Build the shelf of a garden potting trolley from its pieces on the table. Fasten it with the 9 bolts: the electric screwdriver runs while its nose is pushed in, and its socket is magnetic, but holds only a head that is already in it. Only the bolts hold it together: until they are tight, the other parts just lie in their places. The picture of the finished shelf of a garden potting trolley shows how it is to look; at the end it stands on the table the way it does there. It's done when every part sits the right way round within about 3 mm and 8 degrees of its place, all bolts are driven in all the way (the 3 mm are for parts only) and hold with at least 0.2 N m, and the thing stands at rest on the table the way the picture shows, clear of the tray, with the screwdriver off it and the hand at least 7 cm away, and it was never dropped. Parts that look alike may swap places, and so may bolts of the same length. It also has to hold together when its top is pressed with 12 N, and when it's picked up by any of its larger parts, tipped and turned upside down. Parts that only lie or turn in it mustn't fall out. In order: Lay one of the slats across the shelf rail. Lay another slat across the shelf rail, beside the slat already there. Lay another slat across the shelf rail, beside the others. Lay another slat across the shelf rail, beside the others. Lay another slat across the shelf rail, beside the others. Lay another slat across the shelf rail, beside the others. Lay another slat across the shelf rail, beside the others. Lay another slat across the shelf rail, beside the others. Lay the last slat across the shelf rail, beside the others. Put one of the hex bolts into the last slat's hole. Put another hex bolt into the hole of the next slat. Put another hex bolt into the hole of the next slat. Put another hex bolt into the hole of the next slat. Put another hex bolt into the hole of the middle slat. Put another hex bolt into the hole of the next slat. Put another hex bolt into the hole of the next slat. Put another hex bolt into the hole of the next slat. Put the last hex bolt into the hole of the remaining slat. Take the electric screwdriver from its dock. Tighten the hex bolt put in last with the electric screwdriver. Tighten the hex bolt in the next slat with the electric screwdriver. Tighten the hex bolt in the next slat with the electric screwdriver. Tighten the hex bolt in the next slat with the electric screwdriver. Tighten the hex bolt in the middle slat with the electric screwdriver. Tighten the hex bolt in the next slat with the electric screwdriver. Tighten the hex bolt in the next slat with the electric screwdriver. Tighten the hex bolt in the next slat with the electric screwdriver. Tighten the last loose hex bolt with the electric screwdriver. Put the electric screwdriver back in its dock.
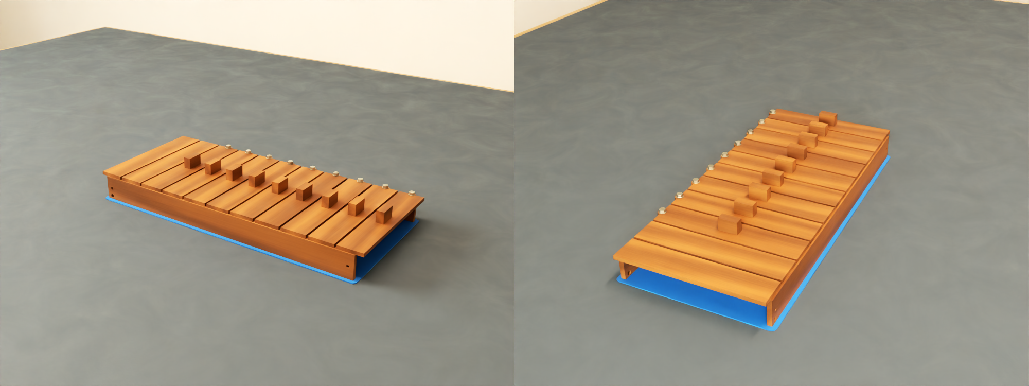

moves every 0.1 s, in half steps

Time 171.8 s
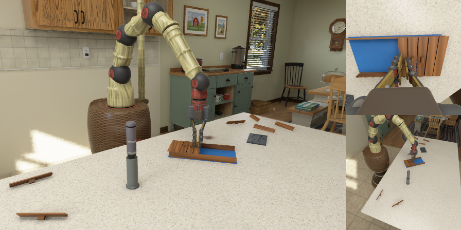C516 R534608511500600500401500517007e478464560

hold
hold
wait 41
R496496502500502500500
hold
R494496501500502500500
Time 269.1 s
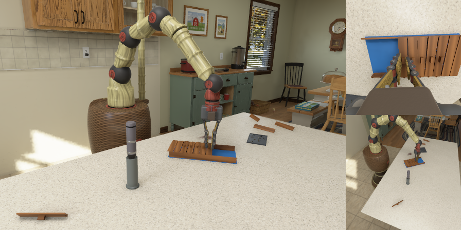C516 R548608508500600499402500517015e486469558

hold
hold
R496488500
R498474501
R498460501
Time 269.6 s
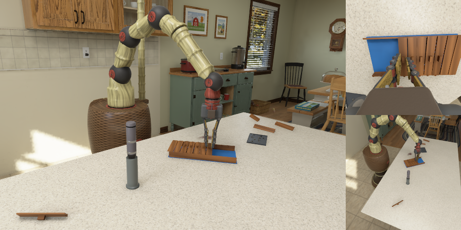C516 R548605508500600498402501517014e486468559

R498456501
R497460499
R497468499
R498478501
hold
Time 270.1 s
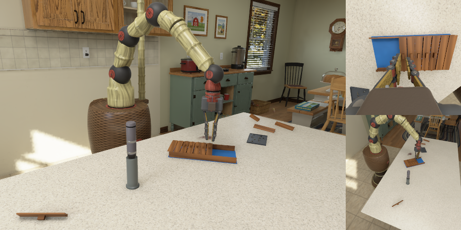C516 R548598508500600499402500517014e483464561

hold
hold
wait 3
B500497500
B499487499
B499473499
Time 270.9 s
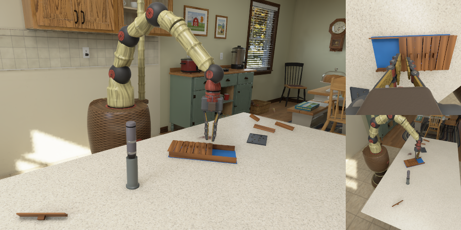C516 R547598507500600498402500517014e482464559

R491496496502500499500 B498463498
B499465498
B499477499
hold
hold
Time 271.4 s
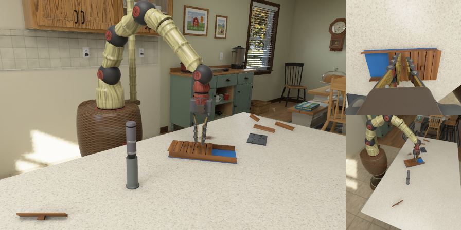C516 R535598497500600500402501518014e471464551

hold
hold
hold
hold
hold
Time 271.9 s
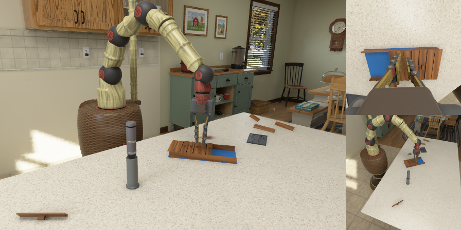C516 R536598498500600499402500518014e471464551

hold
hold
hold
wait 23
R496496497
R491496487500502500500
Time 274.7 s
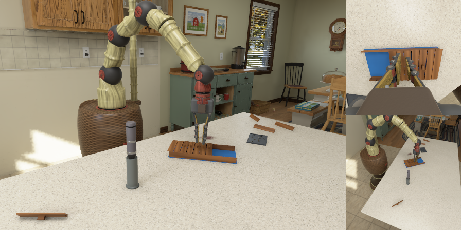C516 R536598498500600499402500518014e471464551

R481496469500506500500
R470498444500514500500
R461498423500520500514
R454496407500526500500
R450496400499528498500
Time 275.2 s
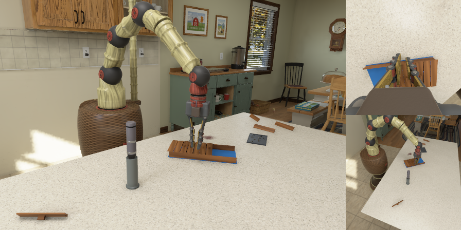C516 R528598483500600500405500531014e469467543

R447496394499526498500
R446498395498526501500
R447496394498526501500
R448496396498526501500
R448496396498524501500
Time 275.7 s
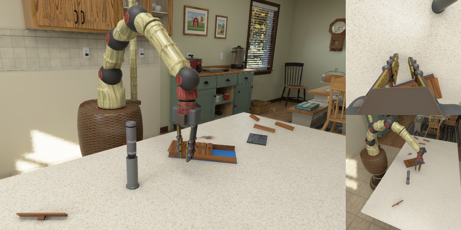C516 R516598456500600500415500552028e463474529

R447496394497524499500
R444496396497524499500
R439496399498524501500
R434496404498524501500
R428496409498524501500
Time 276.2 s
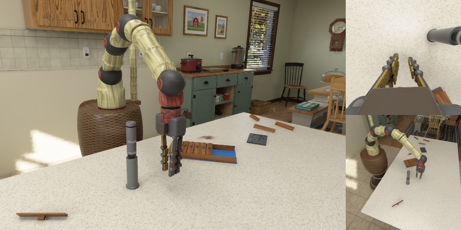C516 R501598430499600500427500569028e457484514

R421496418497524499500
R413496427497524499500
R407496437497524499500
R401496447498524501500
R395496457498524501500
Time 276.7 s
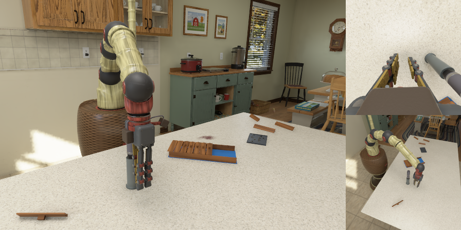C516 R482598412500600500442500581028e447491504

R390496464498524501500
R385498476500524500500
R386498482500524500500
R385496485499526503500
R387496484499526503500
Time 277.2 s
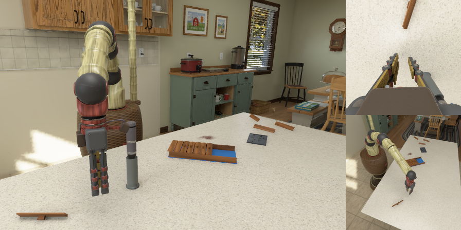C516 R450598403500600500463500593028e432491500

R387496484498524501500
R386498482500524500500
R384500483500524500500
R388506483501524502500
R397512485499522503500
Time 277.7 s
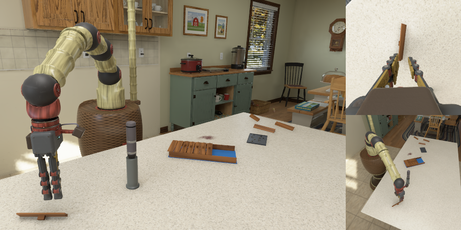C516 R421599398500600500484500599028e418494497

R410518489499520503500
R432526491498516501500
R454530495498510501500
R477524499498506501500
R492514502
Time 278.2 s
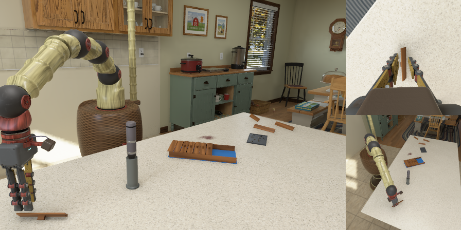C516 R405607395500600500496500600028e410500494

R497504504
R498502505
R499502503
R499500503
R499500503
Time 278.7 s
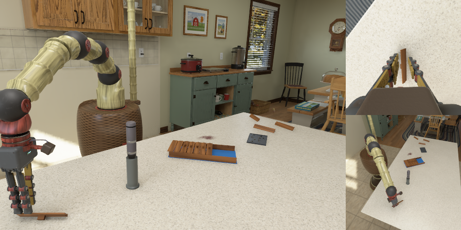C516 R405608396499600500497500600028e410501494

hold
hold
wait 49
R502498504
R501510502
R503522501
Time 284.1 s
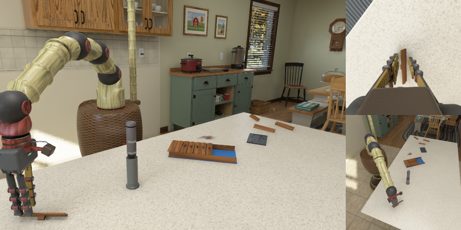C516 R405610395499600500497500600028e410502494

R501526502
R500520504
R500508504
hold
hold
R499494503500500500472
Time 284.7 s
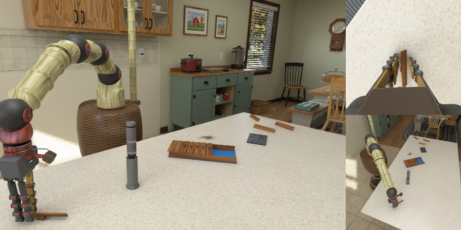C516 R405614395499600500497500600028e410505493

R499496503
hold
hold
hold
hold
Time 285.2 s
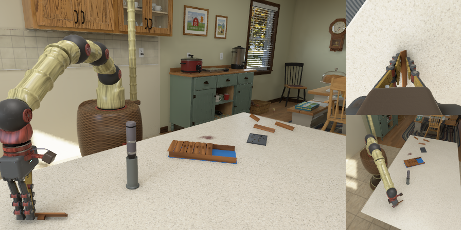C516 R405614395499600500497500600010e410505493

hold
hold
hold
hold
R502498504500500500514
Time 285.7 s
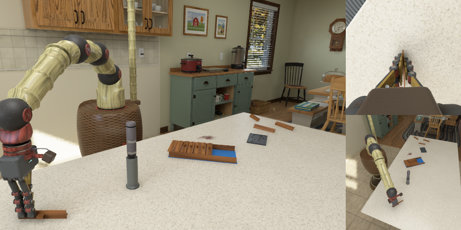C516 R405614395499600500497500600003e410505493

R500498504498500501503
R500498504498500501505
R500498509
R499498512500500500509
R500494513
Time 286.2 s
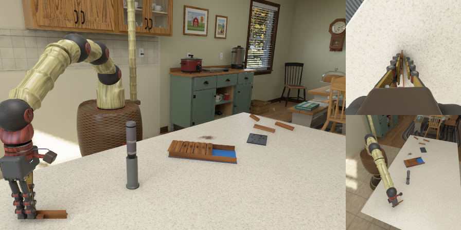C516 R405615396499600500497500600016e410504493

R499494514500500500505
R500500513
R500502509500500500508
R501500506
R499500507500500500507
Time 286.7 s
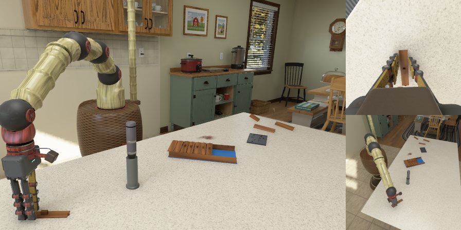C516 R405616398499600500497500600028e410502494

hold
R501496506
hold
R500494504
R499486503
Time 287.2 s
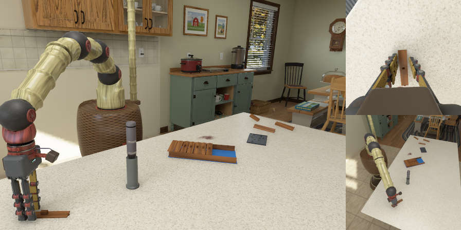C516 R405616399499600500497500600034e410502495

R502476504
R515470503
R530474504500500500488
R538480502
R536488503
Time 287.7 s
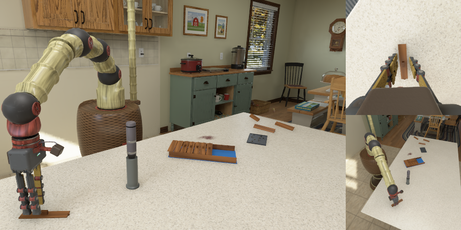C516 R409611399499600500497500600034e412499496

R522494504
R512496505
R506496503
R506496503
R505496504
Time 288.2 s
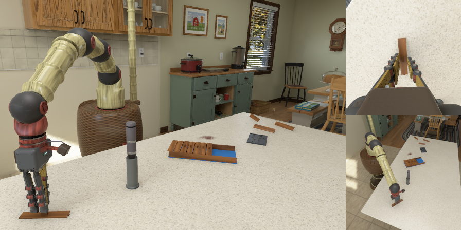C516 R413610399499600500497500600022e414498496

hold
R502496504
hold
hold
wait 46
R501502502
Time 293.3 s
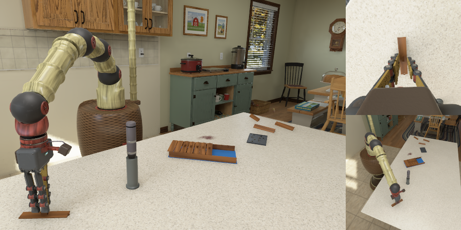C516 R414611399499600500497500600022e414498496

R501512502498496501500
R499518503
R499516503498496501500
R499508503
R500502504500498500500
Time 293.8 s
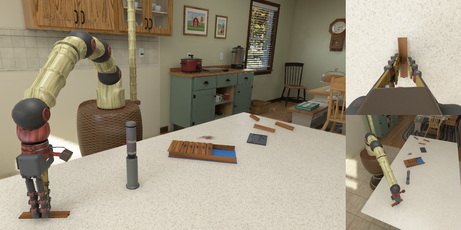C516 R414615399499600499494501600022e414500495

hold
R499496503500500500484
hold
hold
hold
hold
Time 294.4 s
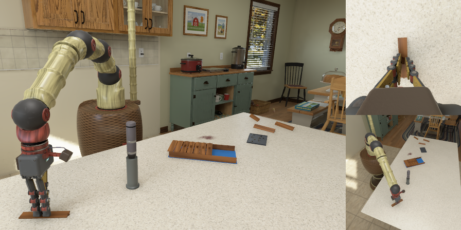C516 R414615399499600500494500600008e414501495

hold
hold
R502496504500500500497
hold
hold
R499494503
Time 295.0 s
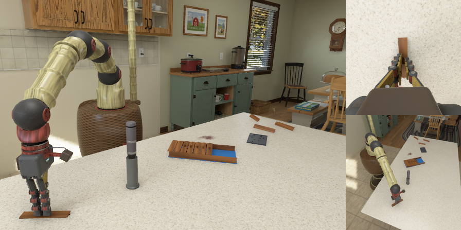C516 R414615399499600500494500600007e414501495

hold
hold
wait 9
R500486504
R502472504
R513448502499496498500
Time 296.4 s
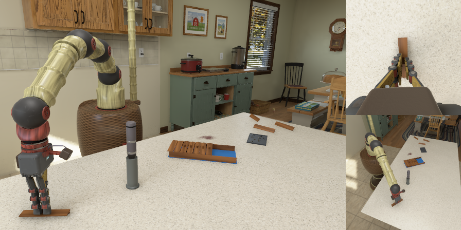C516 R414613399499600500494500600007e414499495

R528432505499492498500
R557434508500486500500
R585446513501482502500
R606464515500480500500
R612474517500480500500
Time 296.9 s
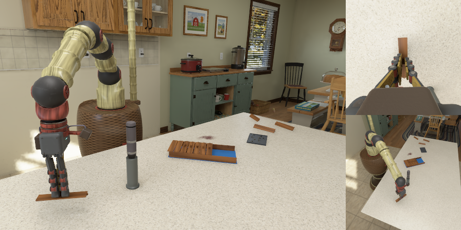C516 R427601401499600499483501599007e423491499

R612486519500478500500
R612490519500478500500
R612492519500478500500
R613494521502478499500
R613496523501478497500
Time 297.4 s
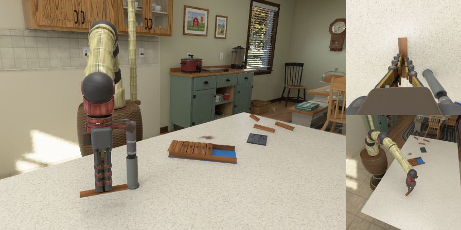C516 R459598405499600499463500593007e437491501

R611500524499478498500
R607498533499478498500
R604496541499478498500
R600494550499478498500
R596496560500478500500
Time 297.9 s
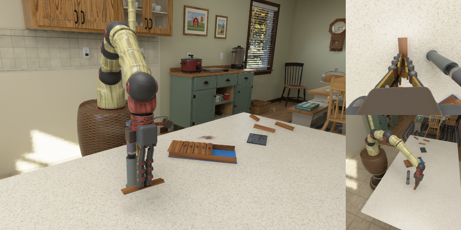C516 R486598414499600499446501584007e450490506

R591496571500478500500
R585496577500478500500
R578496585502480499500
R571498589502480499500
R566494592501478497500
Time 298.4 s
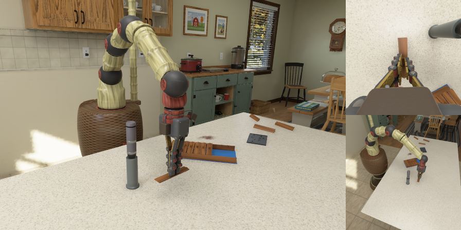C516 R507599433499600499431500572007e460483516

R563494596501478497500
R561494596500478500500
R560496597500478500500
R560496597502478499500
R558496598502478499500
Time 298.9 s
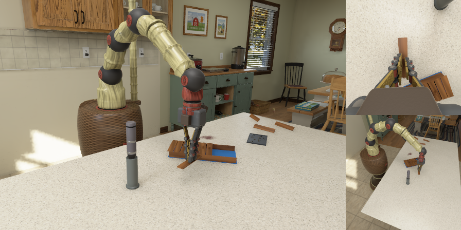C516 R523598458500600498418501557007e467475530

R560496597502478499500
R560496597502476499500
R559496596502476499500
R559498596502476499500
R559500596502476499500
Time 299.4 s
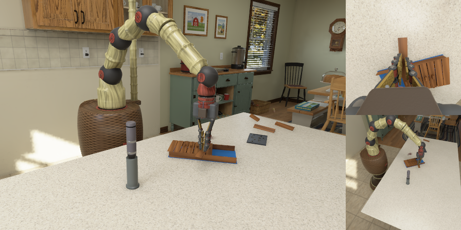C516 R539598482500600498408501539007e474470542

R558500594502476499500
R551500586502478499500
R548502576502480499500
R540504560502484499500
R531508549500486500500
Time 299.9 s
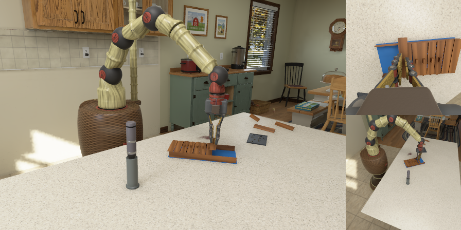C516 R552600503500600499402500521007e481470552

R516508530
R505508513502496499500
R498504501
R497502499
R498502501
